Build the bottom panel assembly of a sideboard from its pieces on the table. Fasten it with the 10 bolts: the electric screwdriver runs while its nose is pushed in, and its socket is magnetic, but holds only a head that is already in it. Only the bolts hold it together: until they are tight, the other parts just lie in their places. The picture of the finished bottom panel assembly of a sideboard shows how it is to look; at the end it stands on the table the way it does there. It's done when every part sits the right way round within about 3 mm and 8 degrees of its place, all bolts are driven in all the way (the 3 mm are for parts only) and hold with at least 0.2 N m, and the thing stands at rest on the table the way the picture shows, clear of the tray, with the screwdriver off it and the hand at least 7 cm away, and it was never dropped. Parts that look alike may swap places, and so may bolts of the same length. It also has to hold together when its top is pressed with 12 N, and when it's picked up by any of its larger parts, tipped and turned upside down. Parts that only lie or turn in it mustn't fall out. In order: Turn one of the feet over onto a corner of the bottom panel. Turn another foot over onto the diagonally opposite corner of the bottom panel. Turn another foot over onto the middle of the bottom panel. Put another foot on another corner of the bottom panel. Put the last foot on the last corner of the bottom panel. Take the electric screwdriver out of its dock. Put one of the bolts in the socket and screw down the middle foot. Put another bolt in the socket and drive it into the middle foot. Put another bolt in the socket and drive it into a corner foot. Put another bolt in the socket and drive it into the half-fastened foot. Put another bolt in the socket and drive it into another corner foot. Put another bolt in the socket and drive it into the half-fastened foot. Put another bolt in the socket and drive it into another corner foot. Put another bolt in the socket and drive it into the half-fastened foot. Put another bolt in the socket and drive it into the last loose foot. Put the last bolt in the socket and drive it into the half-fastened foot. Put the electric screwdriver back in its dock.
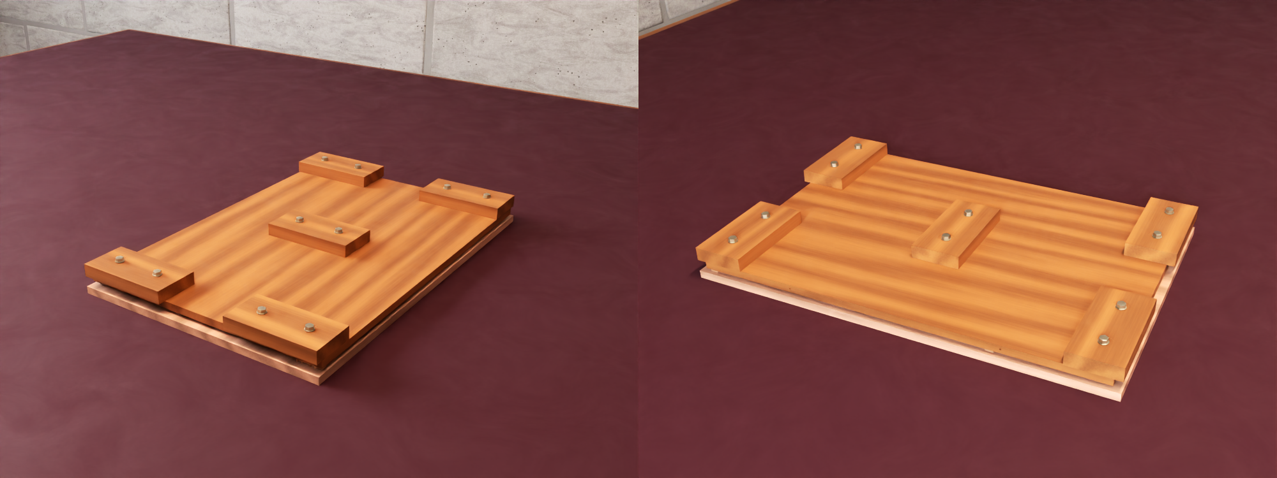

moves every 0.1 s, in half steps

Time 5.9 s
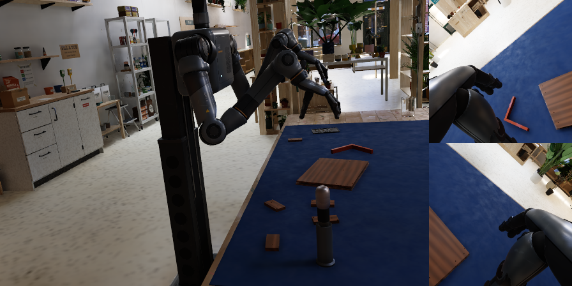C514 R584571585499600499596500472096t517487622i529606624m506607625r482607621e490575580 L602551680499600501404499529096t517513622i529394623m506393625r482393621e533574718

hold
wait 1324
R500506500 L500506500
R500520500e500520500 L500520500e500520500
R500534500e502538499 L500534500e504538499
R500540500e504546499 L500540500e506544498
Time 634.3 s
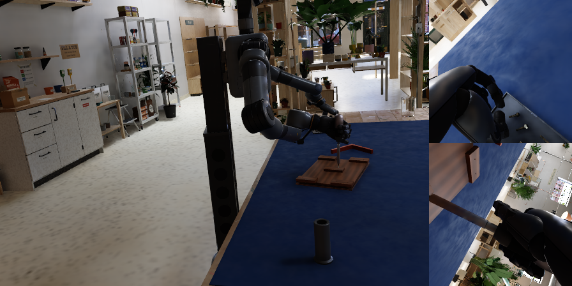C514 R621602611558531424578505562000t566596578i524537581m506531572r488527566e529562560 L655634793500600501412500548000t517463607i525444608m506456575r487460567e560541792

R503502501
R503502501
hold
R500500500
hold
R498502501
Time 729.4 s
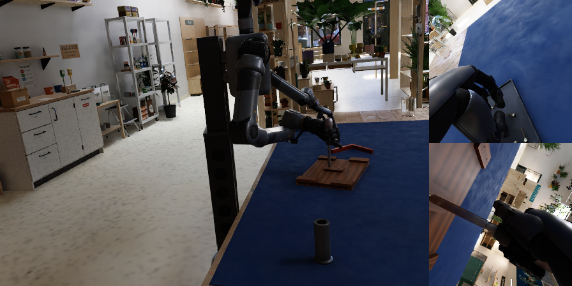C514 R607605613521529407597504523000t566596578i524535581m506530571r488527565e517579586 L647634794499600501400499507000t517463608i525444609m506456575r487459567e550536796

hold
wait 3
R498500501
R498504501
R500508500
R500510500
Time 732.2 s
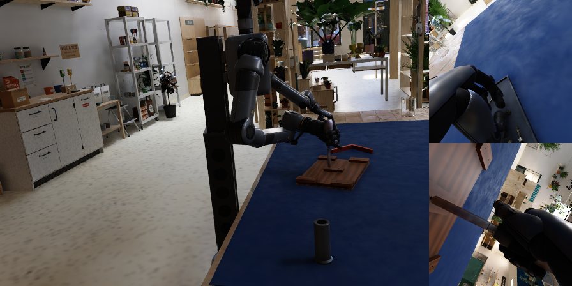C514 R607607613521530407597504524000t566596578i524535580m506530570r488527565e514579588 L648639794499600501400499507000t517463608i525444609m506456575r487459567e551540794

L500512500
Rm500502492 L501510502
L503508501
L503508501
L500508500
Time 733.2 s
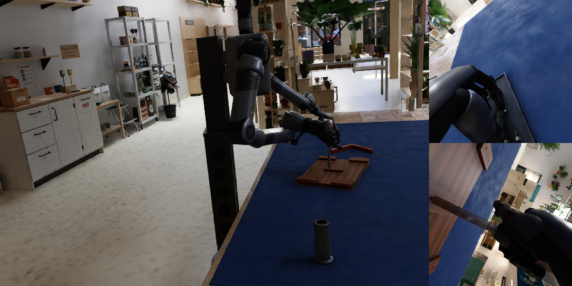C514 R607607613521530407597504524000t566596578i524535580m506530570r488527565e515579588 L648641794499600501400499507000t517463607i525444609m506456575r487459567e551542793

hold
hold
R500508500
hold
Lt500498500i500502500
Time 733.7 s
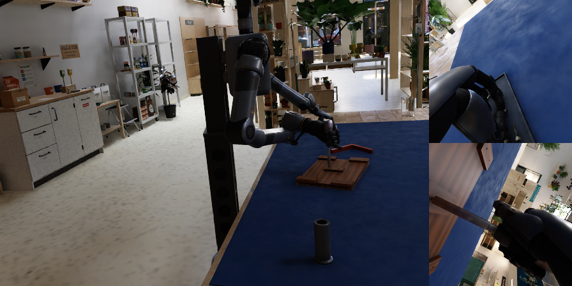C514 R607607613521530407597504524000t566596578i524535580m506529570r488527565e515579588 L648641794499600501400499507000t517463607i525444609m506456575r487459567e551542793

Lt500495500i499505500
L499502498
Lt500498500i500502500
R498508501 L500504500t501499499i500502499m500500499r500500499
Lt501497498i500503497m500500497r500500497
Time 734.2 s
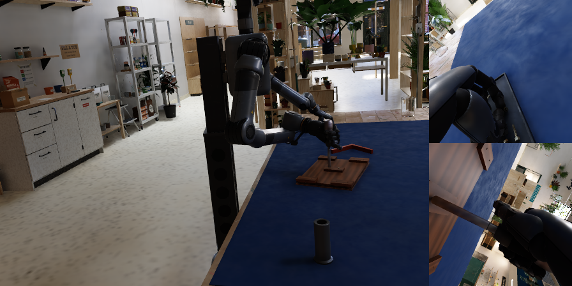C514 R607607613521530407597504524000t566596578i524535580m506529570r488527565e514579588 L648641794499600501400499507000t517460607i524447609m506456575r487459567e551542793

Li500503498
L500502500m500500497r500500497
Lm500500497r500500497
R500508500 Li500503498m500500497
Lm500500497r500499498
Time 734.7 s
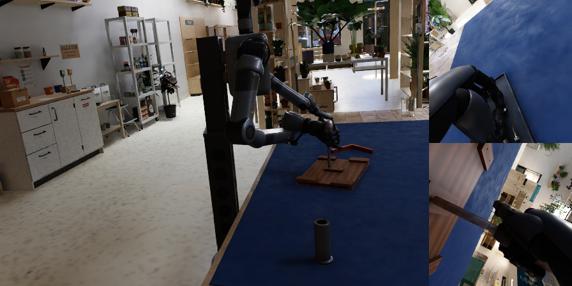C514 R607608613521530407597504524000t566596578i524535580m506529570r488527565e514579588 L648642794499600501400499507000t517459607i524448609m506456570r487459562e551542793

hold
hold
hold
hold
hold
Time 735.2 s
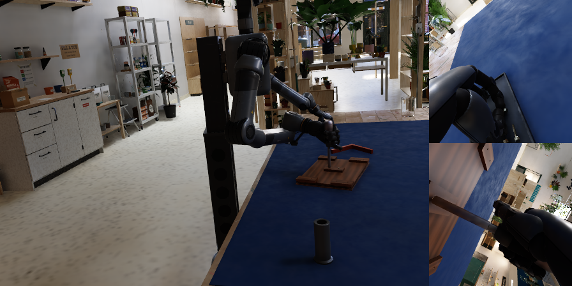C514 R607608613521530407597504524000t566596578i524535580m506529570r488527565e514579588 L648642794499600501400499507000t517459607i524448608m506456568r487458561e551542793

hold
hold
hold
hold
R500508500
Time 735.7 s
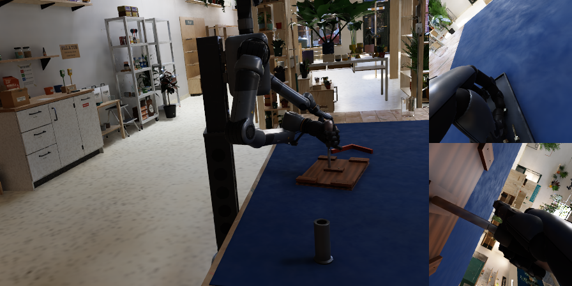C514 R607608613521530407597504524000t566596578i524535580m506529570r488527565e515579588 L648642794499600501400499507000t517459607i524448608m506456568r487458561e551542793

hold
hold
hold
hold
Ri500499492m500502491
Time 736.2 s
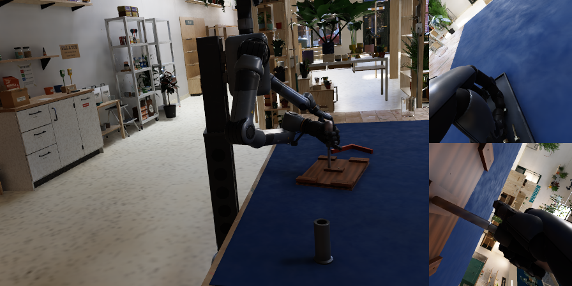C514 R607608613522530407597504524000t566596578i524535580m506529570r488527565e515579588 L648642794499600501400499507000t517459607i524448608m506456568r487458561e551542793

hold
hold
hold
Rr500503493 Li500504498
hold
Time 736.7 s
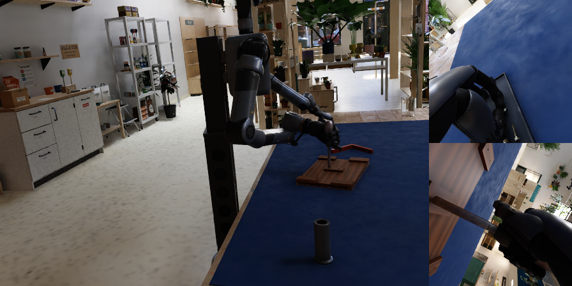C514 R607608613521530407597504524000t566596578i524535580m506529570r488526565e515579588 L648642794499600501400499507000t517459607i524448608m506456568r487458561e551542793

hold
hold
hold
hold
hold
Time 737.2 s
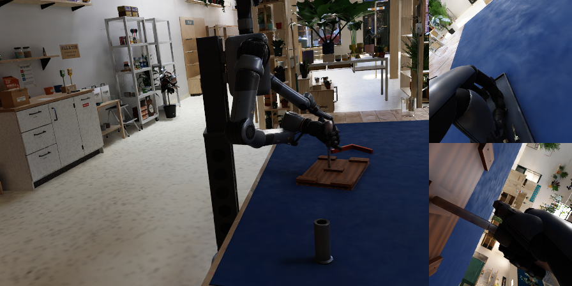C514 R607608613521530407597504524000t566596578i524535580m506529570r488526565e515579588 L648642794499600501400499507000t517459607i524448609m506456568r487458561e551542793

hold
hold
hold
hold
hold
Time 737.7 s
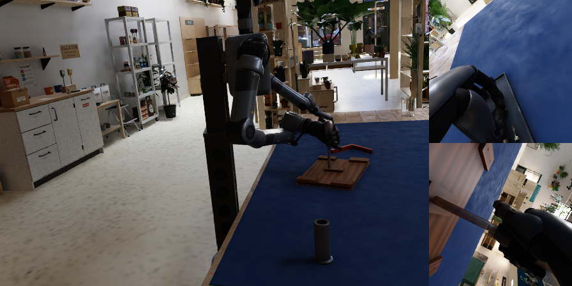C514 R607608613521530407597504524000t566596578i524535580m506529570r488526565e515579588 L648642794499600501400499507000t517459607i524448609m506456568r487458561e551542793

hold
hold
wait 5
Lt501498500
hold
hold
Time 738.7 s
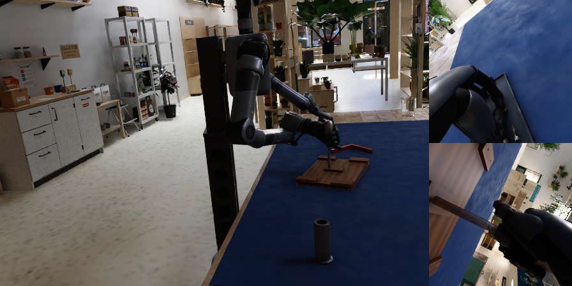C514 R607608613521530407597504524000t566596578i524535580m506529570r488526565e515579588 L648642794499600501400499507000t517459607i524448609m506456568r487458561e551542793

R498506501 L502500499
R499504503 L502498499
R499502503 L502492499
R499500503 L500484500
R500498504496502500500 L501476502
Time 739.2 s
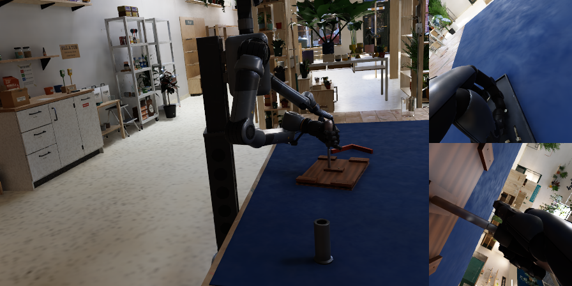C514 R607608613521530407597504524000t566596578i524535580m506529570r488526565e514580588 L648640794499600501400499507000t517459607i524448609m506456568r487458561e551541794

R501496508492502501500 L501472502
R505496518487500505500 L500474500t501498499
R508496527479500508500 L500482500
R508496531473500508500 L500490500
R508496533473500508500
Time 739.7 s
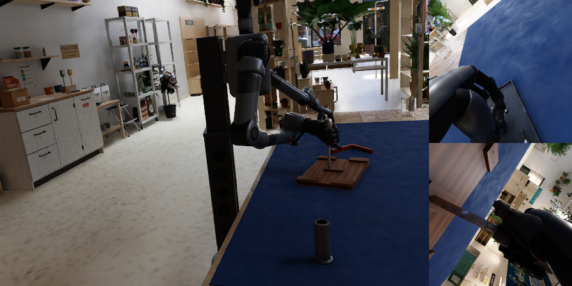C514 R608606618520516403597512522000t566596578i524535580m506529570r488526565e519583593 L648634794499600501400499507000t517459607i524448609m506456568r487458561e550536796

R508498531473500508500 L501500502
R510500531473500508500
R509500529478500509500
R507498523481502507500
R504496516488502502500
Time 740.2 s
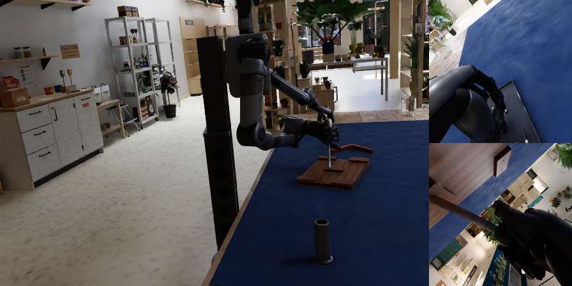C514 R610604625520494402596523518000t566596578i524535580m506529570r488526565e526586601 L648634794499600501400499507000t517459607i524448609m506456568r487458561e550536796

R503494507494500502500
R501494502
R499492498
R500490500
R501492502
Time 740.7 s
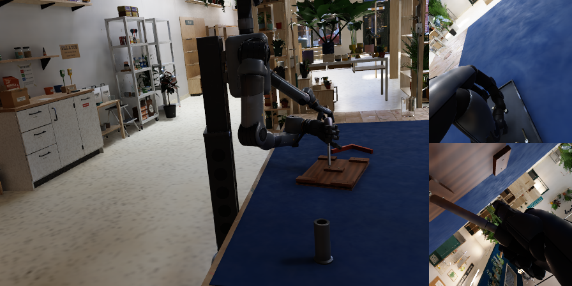C514 R611602626520491402595525517000t566596578i524535580m506529570r488526565e526586602 L648634794499600501400499507000t517459607i524448609m506456568r487458561e550536796

hold
R500498500
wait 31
Li500504497
hold
hold
hold
hold
hold
hold
hold
hold
hold
hold
hold
hold
hold
hold
hold
hold
hold
hold
hold
hold
hold
hold
hold
hold
hold
hold
Lt501498500
hold
hold
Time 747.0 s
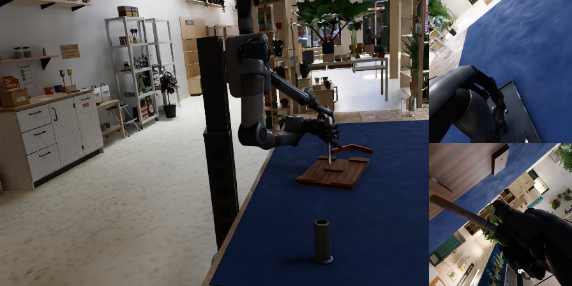C514 R611602627520491402595525517000t566596578i524535580m506529570r488526565e526586602 L648634794499600501400499507000t517459607i524448609m506456568r487458561e550536796

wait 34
R500496500 L498498494498500501500
R501490502 L495496487496498501500
R502478506502498499500 L494492472489498504500
R508466514504494500500 L494488455482496509500
R516454524509488501500 L494482438476494511500
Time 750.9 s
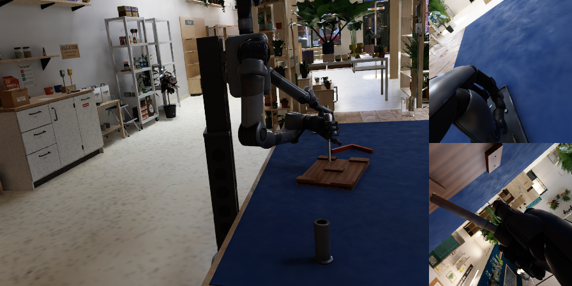C514 R612598628522492403595525520000t566596578i524535580m506529570r488526565e527586602 L647632788496600493400496505000t517459607i524448609m506456568r487458561e551533796

R522446535511484500500 L489480421471494513500
R527444543513478499500 L486474413467494515500
R533446554517472500500 L486470413468494517500
R538448560520468501500e527502505 L486472413468494517500
R539450564520468501500 L487478415467492515500
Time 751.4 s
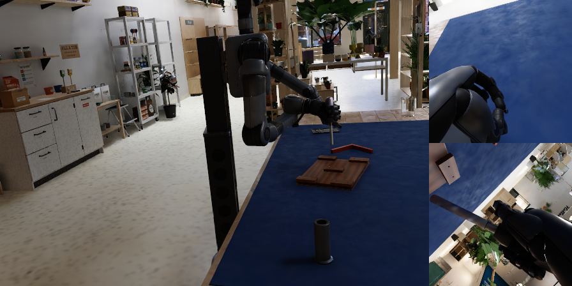C514 R620584641543505410588521543000t566596578i524535580m506529570r488526565e531587603 L643626765484592465401484502000t517459607i524449609m506456568r487458561e553528797

R541452563518468502500 L487480415467492515500
R541452562520468501500 L484478412467494515500
R542450559520468501500 L482478413467494515500
R544448560520468501500e553498505 L484478412467492515500
R544450558520468501500e580492486 L487480411465492515500
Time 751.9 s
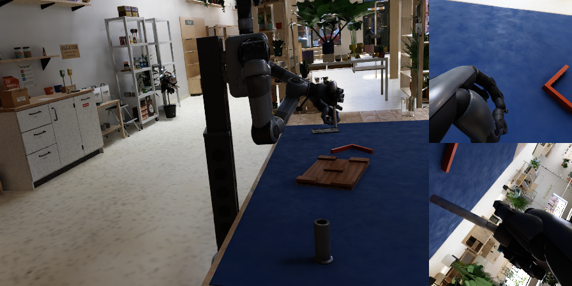C514 R632572658566520428572513569000t566596578i524535580m506529570r488526565e541587607 L639619741477575437404472502000t517459607i524449609m506456568r487458561e554531797

R541456557518468502500e583486481 L490480412465494515500
R538466548515472501500 L491480414467494515500
R527476537513478501500 L488478413467494515500
R516490526510486503500 L484478412468494517500
R509504514507492502500 L482474413467492515500
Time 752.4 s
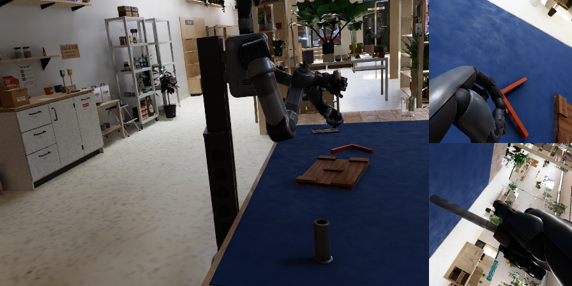C514 R641564671580528447555504584000t566596578i524535580m506529570r488526565e554585607 L637613717472548417409460507000t517459607i524449609m506456568r487458561e554540794

R506514504504494500500 L484476412467492515500
R503518501 L485478410469492514500
R500514500 L484476408469494514500
L484476412467494515500
R498502501 L484480418469494514500
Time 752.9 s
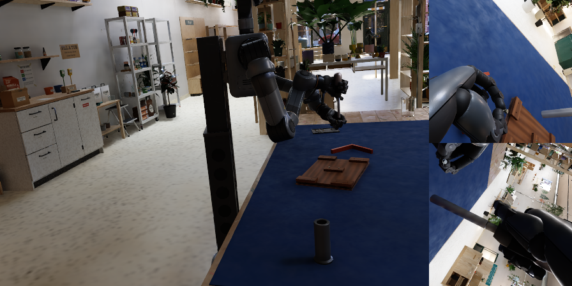C514 R642568672581529449553502585000t566596578i524535580m506529570r488526565e553585605 L633606692474517405414451515000t517459607i524449609m506456568r487458561e554552788

L483488427473494513500
L486492441480494510500
L491496460488496507500
R500498500 L498496479493498503500
L500498494
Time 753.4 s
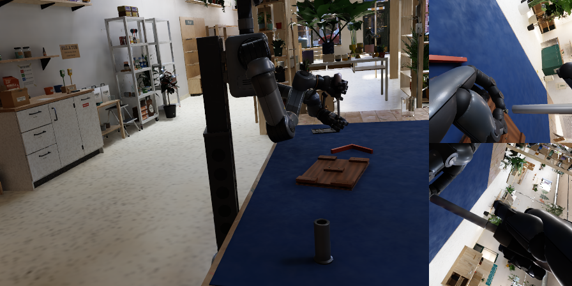C514 R642568672581529449552502585000t566596578i524535580m506529570r488526565e553585605 L630603679477499403417447520000t517459607i524449609m506456568r487458561e554560783

L500498500
hold
hold
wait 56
R498500501500500500500
R496500501499502498500
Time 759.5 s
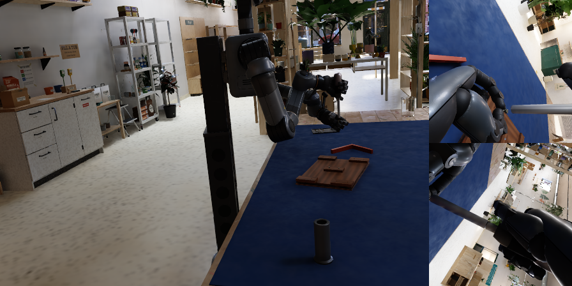C514 R642568672581529449552502585000t566596578i524535580m506529570r488526565e553585605 L631603679477498403417447520000t517459607i524449609m506456568r487458561e554560783

R492502501499502496500
R490504502498502494500
R490506502499502496500
R492506501499502496500
R496504500 Lt501498499
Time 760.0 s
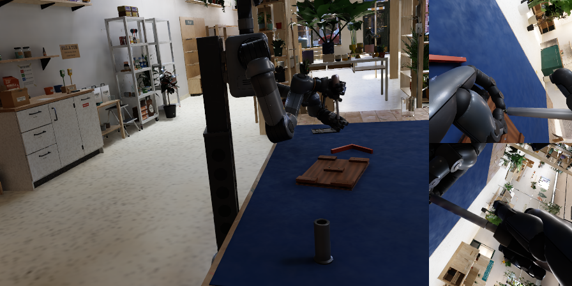C514 R640569672581524447554501584000t566596578i524535580m506529570r488526565e552585604 L631603679477498403417447520000t517459607i524449609m506456568r487458561e554560783

R497502499
hold
R497502499501502502500
R497502499501510502500
R497502497500514500500
